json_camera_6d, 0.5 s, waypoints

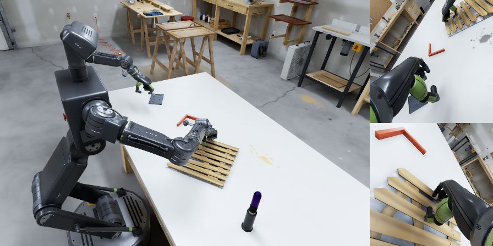R 125 113 1397, 4 82 57, 44 -52 73, 18, tips 17 24 107, 17 70 107, 6 43 74, -10 40 66, -22 39 59. L -252 -182 1540, -4 81 59, -99 -9 6, 25, tips 17 -19 106, 17 -75 108, 6 -44 75, -10 -40 66, -21 -39 60. Base. Camera 942, 4 -81 -59
{"right": {"position": [0.125, 0.113, 1.397], "rotation": [-0.899, -0.219, 0.379, 0.436, -0.523, 0.733], "gripper": 0.018, "thumb": [0.017, 0.024, 0.107], "index": [0.017, 0.070, 0.107], "middle": [0.006, 0.043, 0.074], "ring": [-0.010, 0.040, 0.066], "little": [-0.022, 0.039, 0.059]}, "left": {"position": [-0.252, -0.182, 1.540], "rotation": [-0.102, 0.582, -0.807, -0.994, -0.092, 0.059], "gripper": 0.025, "thumb": [0.017, -0.019, 0.106], "index": [0.017, -0.075, 0.108], "middle": [0.006, -0.044, 0.075], "ring": [-0.010, -0.040, 0.066], "little": [-0.021, -0.039, 0.060]}, "base": [0.000, 0.000, 0.000]}

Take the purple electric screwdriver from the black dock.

{"right": {"position": [0.125, 0.102, 1.389], "rotation": [-0.899, -0.224, 0.375, 0.436, -0.522, 0.733], "gripper": 0.018, "thumb": [0.017, 0.024, 0.107], "index": [0.017, 0.070, 0.107], "middle": [0.006, 0.043, 0.074], "ring": [-0.010, 0.040, 0.065], "little": [-0.022, 0.039, 0.059]}, "left": {"position": [-0.252, -0.182, 1.540], "rotation": [-0.102, 0.577, -0.810, -0.994, -0.094, 0.058], "gripper": 0.025, "thumb": [0.017, -0.019, 0.106], "index": [0.016, -0.074, 0.108], "middle": [0.006, -0.044, 0.075], "ring": [-0.010, -0.041, 0.066], "little": [-0.021, -0.039, 0.060]}, "base": [0.000, 0.000, 0.000]}
